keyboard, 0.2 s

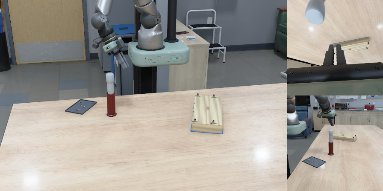R -83 529 1581, 49 85 -18, 36 0 93, 6. Base. Camera 771, 0 39 92, 100 0 0

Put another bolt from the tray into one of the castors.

> d40 s22 i2 q2 j5 x6
